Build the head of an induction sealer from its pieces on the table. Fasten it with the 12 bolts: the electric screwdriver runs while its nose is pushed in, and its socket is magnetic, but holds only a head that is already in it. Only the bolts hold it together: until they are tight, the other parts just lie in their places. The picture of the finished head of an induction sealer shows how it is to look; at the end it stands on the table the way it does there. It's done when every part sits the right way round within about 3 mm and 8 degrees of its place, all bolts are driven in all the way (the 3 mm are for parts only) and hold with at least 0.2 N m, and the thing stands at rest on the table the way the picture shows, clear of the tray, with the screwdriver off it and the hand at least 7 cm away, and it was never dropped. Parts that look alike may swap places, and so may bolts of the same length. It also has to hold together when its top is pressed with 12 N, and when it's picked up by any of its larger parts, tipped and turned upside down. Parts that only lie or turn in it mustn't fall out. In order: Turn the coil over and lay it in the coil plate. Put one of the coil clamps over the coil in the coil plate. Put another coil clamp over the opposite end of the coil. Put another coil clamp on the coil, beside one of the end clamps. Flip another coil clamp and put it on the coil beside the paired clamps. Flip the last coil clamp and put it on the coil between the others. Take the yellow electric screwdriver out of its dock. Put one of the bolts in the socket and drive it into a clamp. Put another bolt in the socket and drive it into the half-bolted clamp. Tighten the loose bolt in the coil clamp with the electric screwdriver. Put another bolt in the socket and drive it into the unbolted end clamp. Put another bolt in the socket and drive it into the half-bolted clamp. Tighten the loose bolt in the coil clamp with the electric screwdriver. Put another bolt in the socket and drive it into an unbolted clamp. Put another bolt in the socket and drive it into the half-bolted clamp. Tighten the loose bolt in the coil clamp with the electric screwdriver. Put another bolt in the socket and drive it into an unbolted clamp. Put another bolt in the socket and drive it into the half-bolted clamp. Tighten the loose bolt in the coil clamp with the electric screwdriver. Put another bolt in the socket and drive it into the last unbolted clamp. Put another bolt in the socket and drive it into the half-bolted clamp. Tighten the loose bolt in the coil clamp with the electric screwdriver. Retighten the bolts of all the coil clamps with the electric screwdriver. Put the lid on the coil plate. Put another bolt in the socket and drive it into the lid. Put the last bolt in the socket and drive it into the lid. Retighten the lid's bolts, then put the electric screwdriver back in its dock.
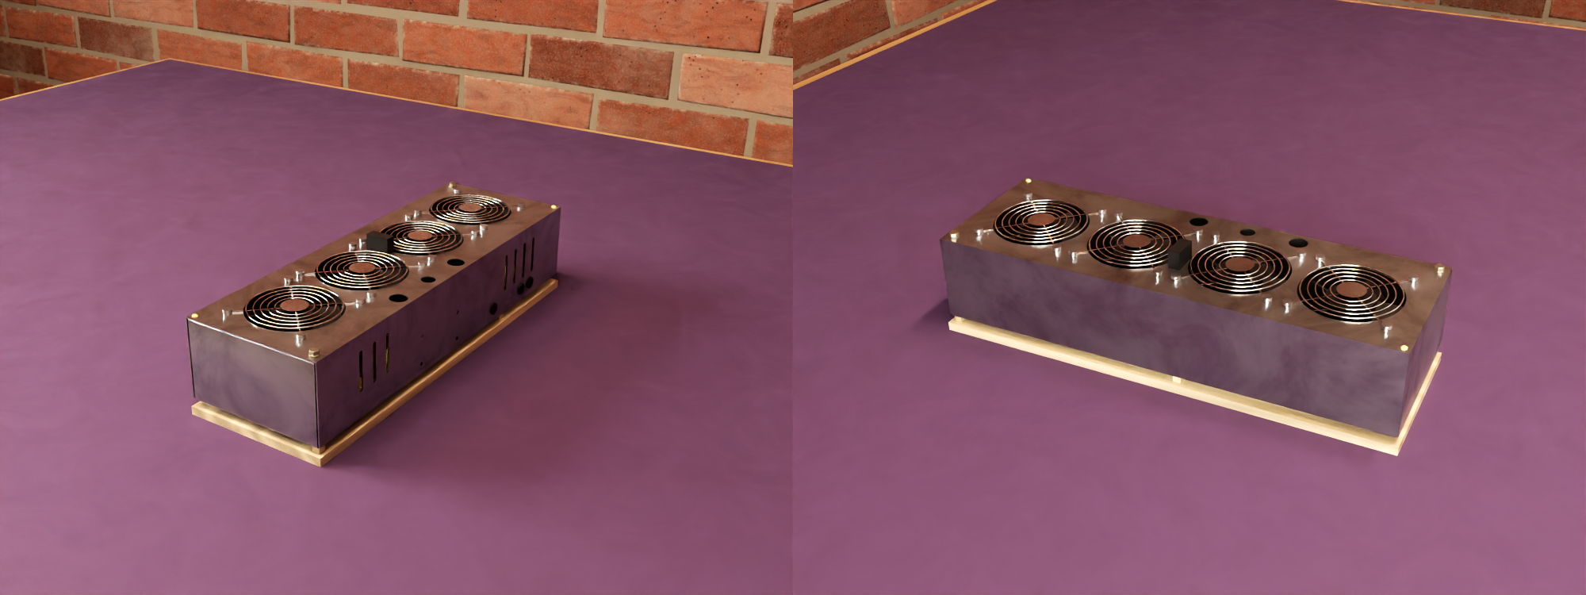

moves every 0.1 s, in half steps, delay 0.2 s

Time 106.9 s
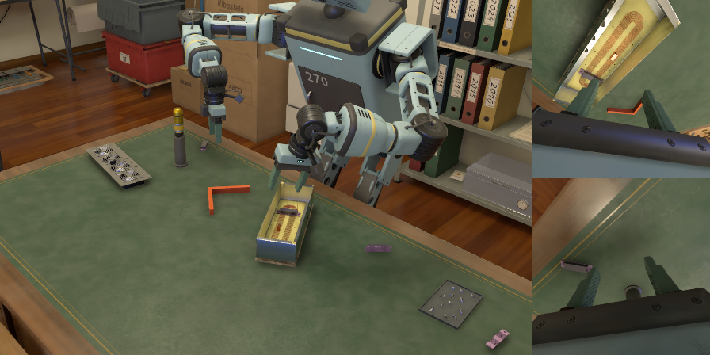C529 R456711705500600500523500403068e436634779 L514693584473594519406478472066e602656590

R464508573502534500500
R476506550502524500500
R486504529500514500500
R493502511500506500500
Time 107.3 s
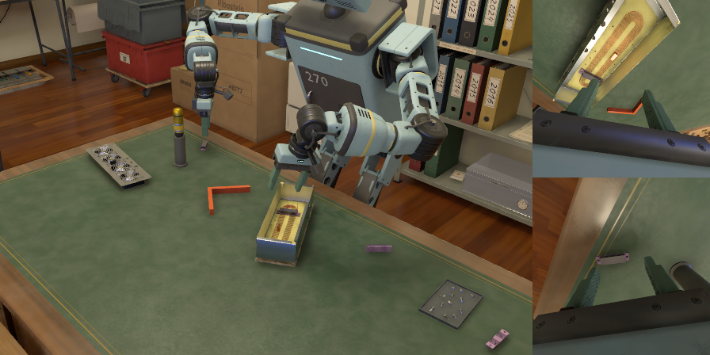C529 R448713722500600500494500400068e442636797 L514693584473594519406478472066e602656590

R498500504
hold
hold
hold
hold
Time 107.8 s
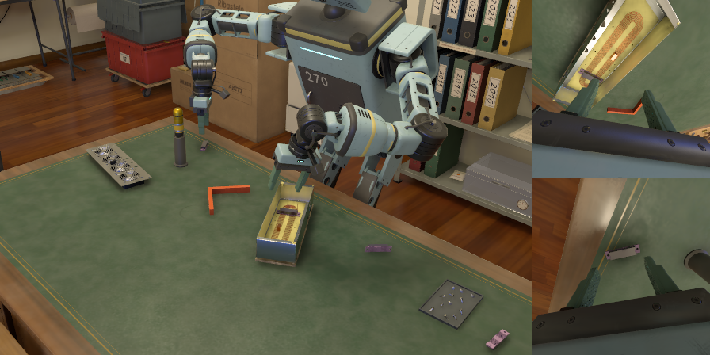C529 R447714725500600500490500400068e443636798 L514693584473594519406478472066e602656590

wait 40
R500500500500502500503
R500520498
R500548494500500500495e490504477
R500562494
R500558498
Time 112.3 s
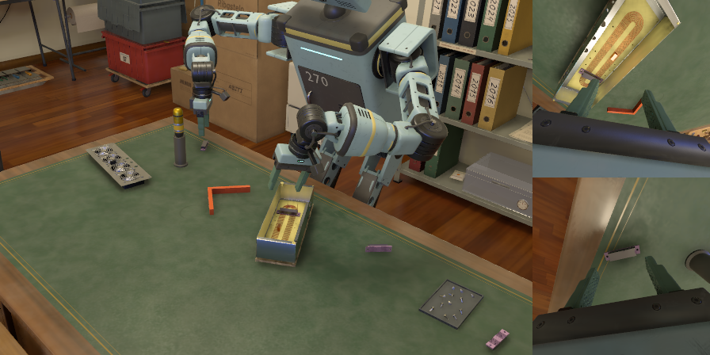C529 R447717724500600500489500401071e443636798 L514693584473594519406478472066e602656590

R502546502
R502528500
R502514498
R500506500
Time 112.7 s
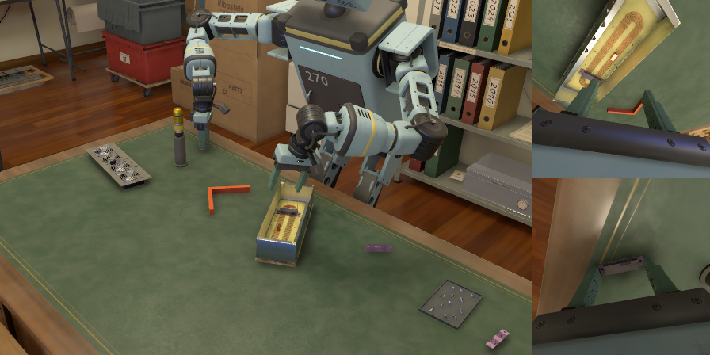C529 R447728724500600500490500401066e441639792 L514693584473594519406478472066e602656590

hold
R500500500500500500484
hold
hold
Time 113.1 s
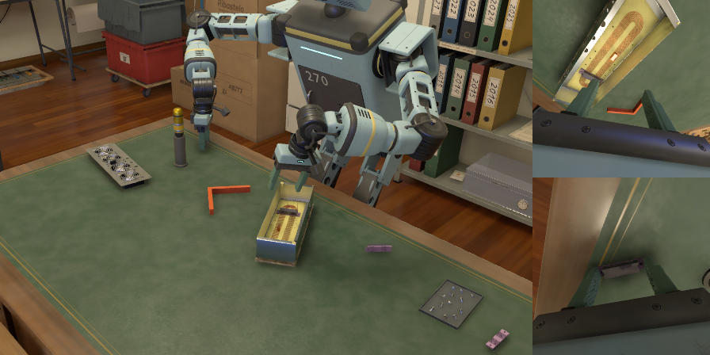C529 R447729724500600500490500401065e441639792 L514693584473594519406478472066e602656590

hold
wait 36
R500498500
R498488500
R496474496
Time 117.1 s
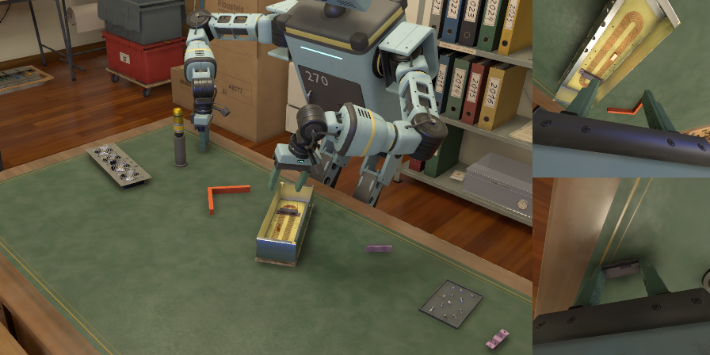C529 R447729724500600500490500401052e441639792 L514693584473594519406478472066e602656590

R495456486
R492442477
R490446471
R490460471
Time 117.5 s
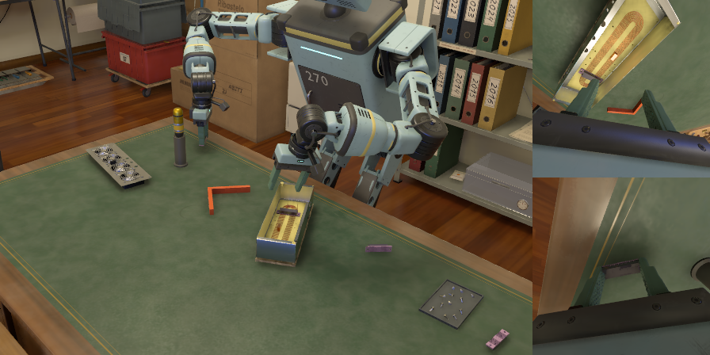C529 R445720721500600500490500401052e441637793 L514693584473594519406478472066e602656590

R493480481
hold
hold
hold
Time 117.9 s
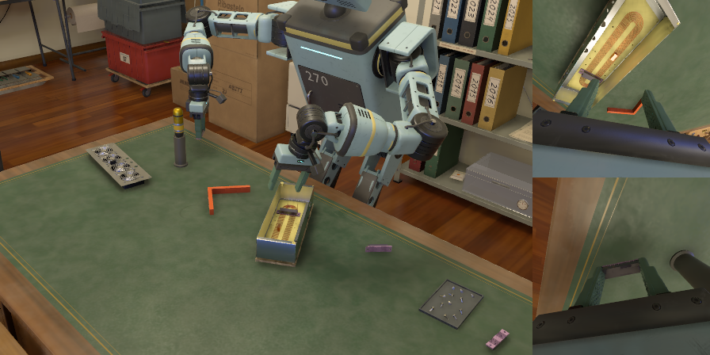C529 R444715717500600500490500401052e440636790 L514693584473594519406478472066e602656590

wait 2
B500503500
B500506500
B500510500
B500513500
B500517500
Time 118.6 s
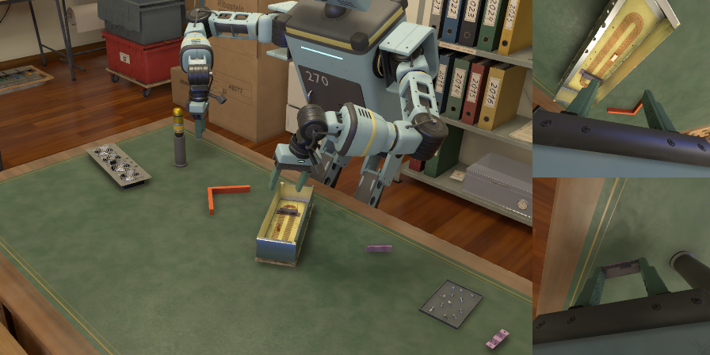C529 R445715716500600500490500401052e441636788 L515693583473594519406478472066e604656588

B500520500
B500523500
B500525500
B500528500
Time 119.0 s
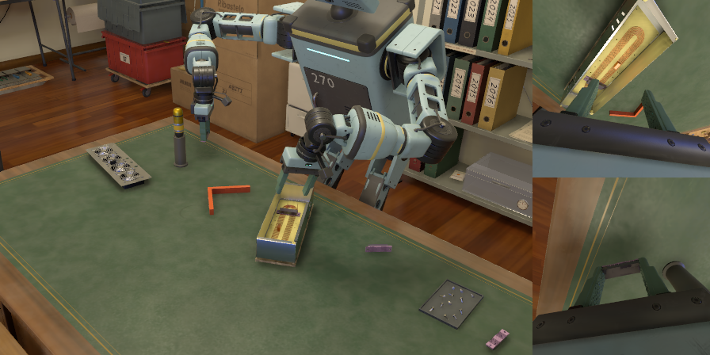C529 R451715711500600500490500401052e447636783 L520693577473594519406478472066e610656583

B500531500
B500533500
B500534500
B500536500
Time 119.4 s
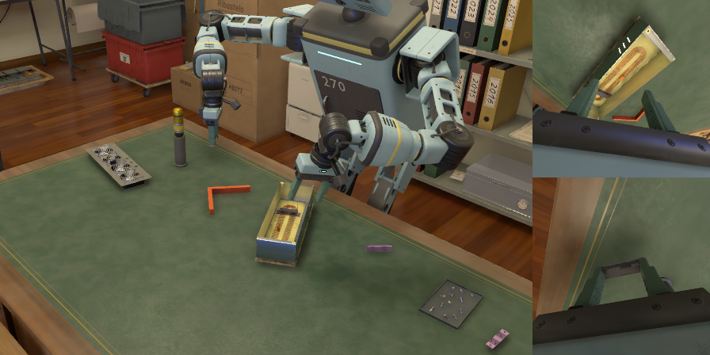C529 R460715702500600500490500401052e456636773 L529693568473594519406478472066e619656573

B501537500
B501538500
B500539500
B500539500
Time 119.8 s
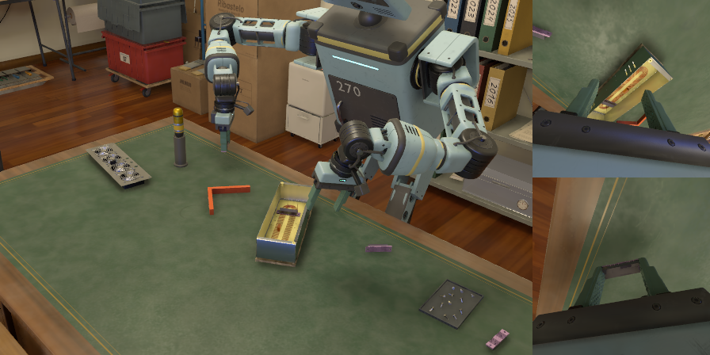C529 R471715690500600500490500401052e467636762 L540693557473594519406478472066e630656562

B500539500
B500538500
B500538500
B500537500
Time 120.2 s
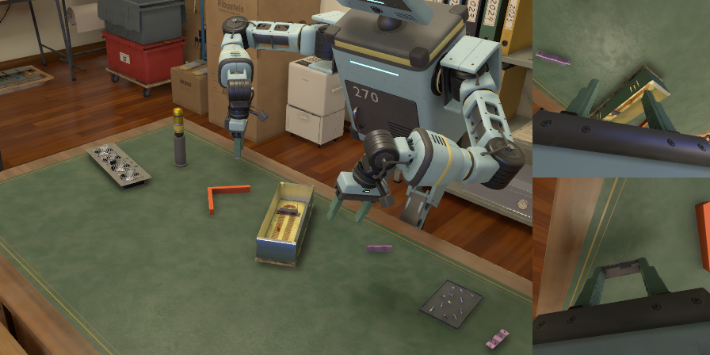C529 R481715680500600500490500401052e477636753 L551693546473594519406478472066e639656553

B500535500
B500533500
B500531499
B500529499
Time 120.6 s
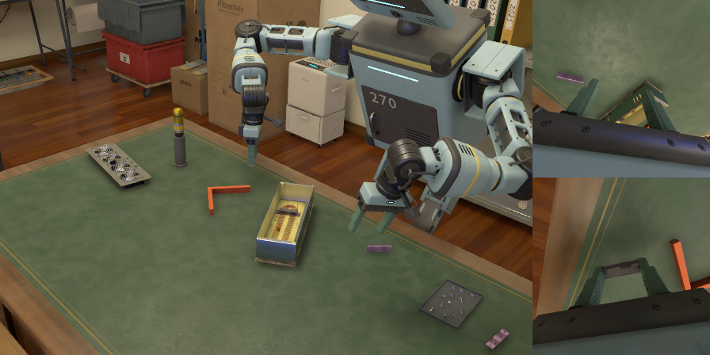C529 R493715668500600500490500401052e488636741 L562693535473594519406478472066e651656541

B500527500
B500524501
B500521500
B500518500
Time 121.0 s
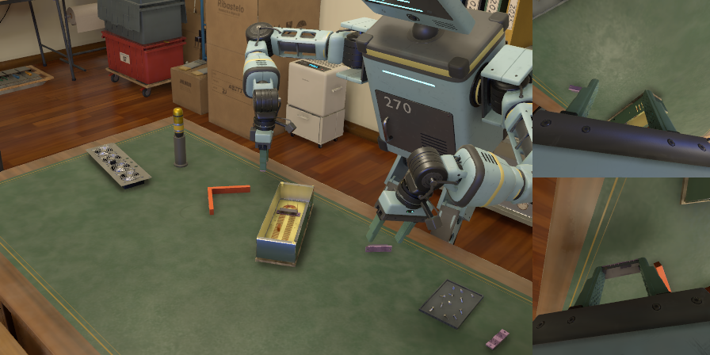C529 R502715658500600500490500401052e499636730 L572693525473594519406478472066e661656530

B500514500
B500511500
B500507500
B500504500
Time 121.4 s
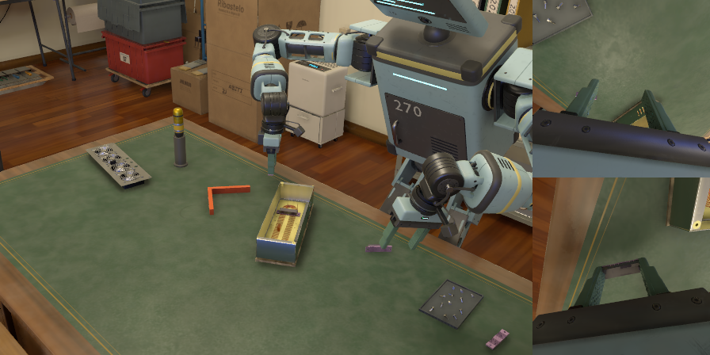C529 R507715653500600500490500401052e503636727 L577693520473594519406478472066e665656526

hold
hold
hold
hold
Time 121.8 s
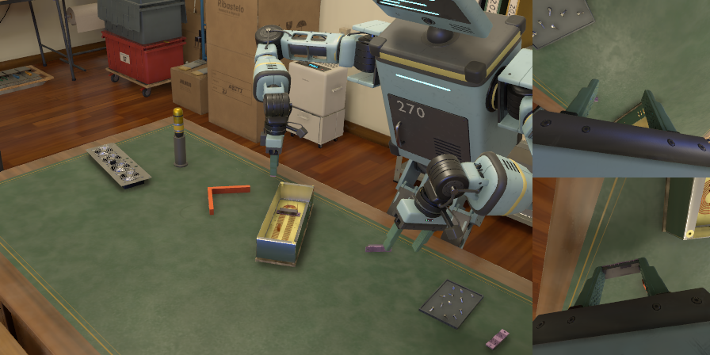C529 R509715652500600500490500401052e504636725 L578693518473594519406478472066e667656525

hold
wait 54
R501498492500506500500
R502494480500512500500
R501486456500526500500
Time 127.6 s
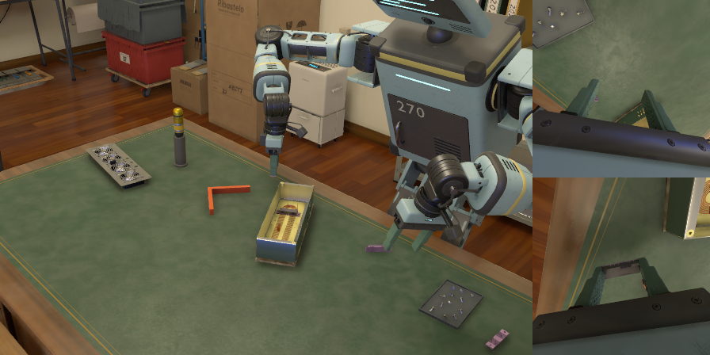C529 R509715652500600500490500401052e504636725 L578693519473594519406478472066e667656525

R503480432500540500500
R505474414500550500500
R505468406502558500500
R506466400500562500500e488486401
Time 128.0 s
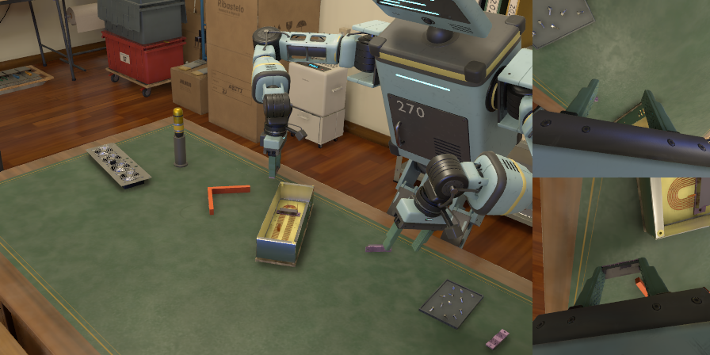C529 R509712641500600500467500406052e500635712 L578693519473594519406478472066e667656525

R504468398500562500500
R504476396500562500500
R504482394500564500500
R506496394500564500500
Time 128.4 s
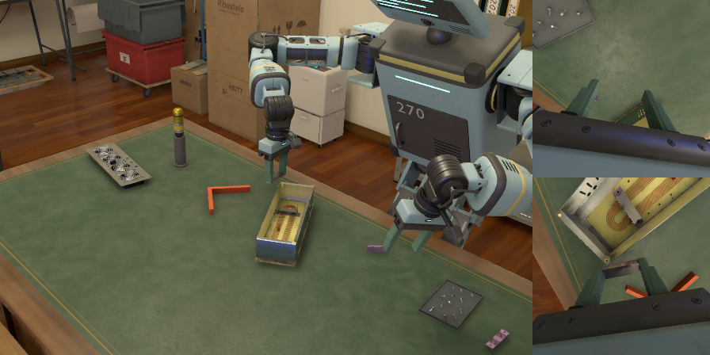C529 R509706622500600501432501426052e498633696 L578693519473594519406479472066e666657525

R508504394500564502500
R510510394500564502500e532506394
R510512394500564502500
R508512402500560502500
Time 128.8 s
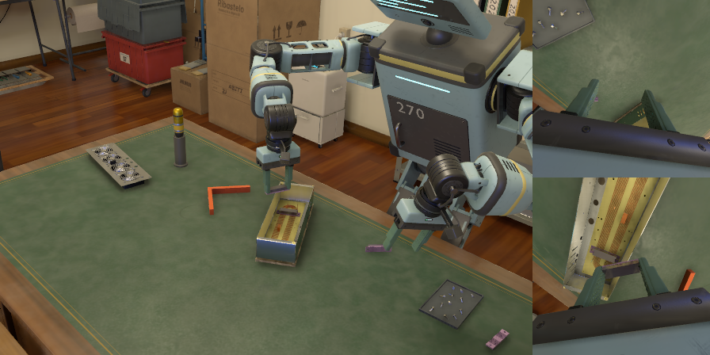C529 R510704596501600501404501472052e503634667 L578693519473594519406478472066e667656525

R505514416500552500500
R501510438500538500500
R501508462500524502500
R499504482498512502500
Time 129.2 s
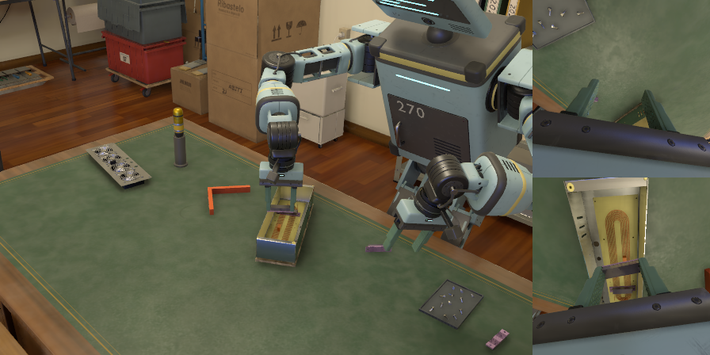C529 R512707576502600502401501514052e512637649 L578693518473594519406479472066e667656525

R498502496498504502500
hold
hold
hold
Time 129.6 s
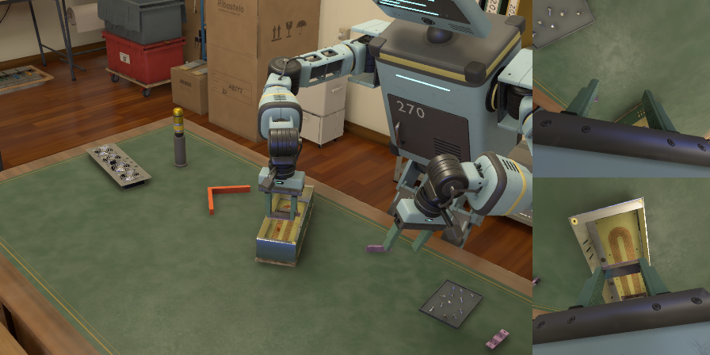C529 R512707573501600501402500522052e513638647 L578693519473594519406478472066e667656525

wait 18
R500502500
R500510504
R502520506498500500500
R500534504
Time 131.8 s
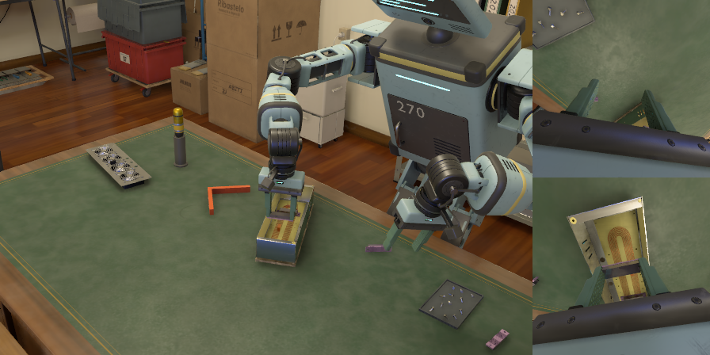C529 R512707573500600501402500522052e513638648 L578693519473594519406478472066e667656525

R498544500
R500550500
R500548500
R498540500
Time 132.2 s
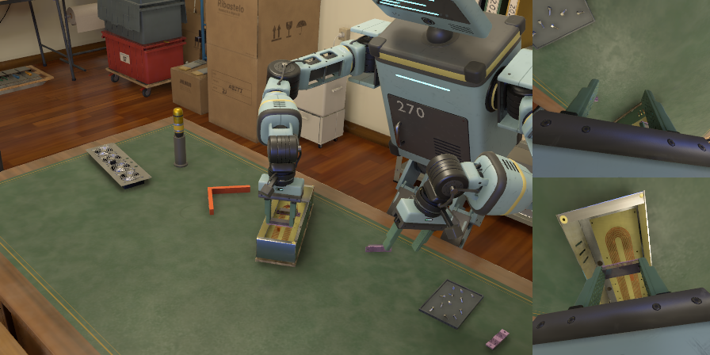C529 R512716574501600500402500522052e513643648 L578693519473594519406478472066e667656525

R496530500
R498520500
R498514500
R500508500
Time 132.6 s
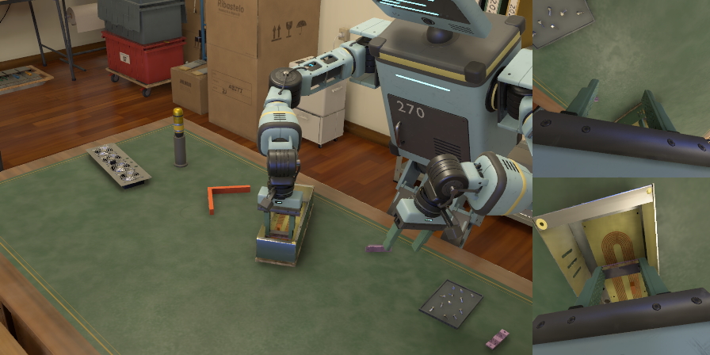C529 R511723574501600500402501522052e514646647 L578693519473594519406478472066e667656525

R500506500
R500504500
hold
hold
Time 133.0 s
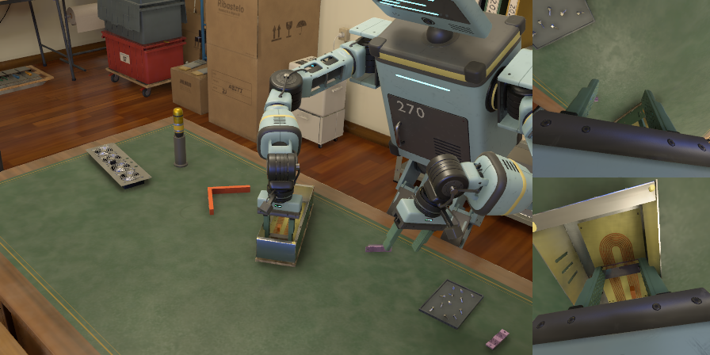C529 R511725574500600500402500522052e515648647 L578693519473594519406478472066e667656525

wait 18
R500498500
R500496500
R500494500500502502500
R502498500
R502502500
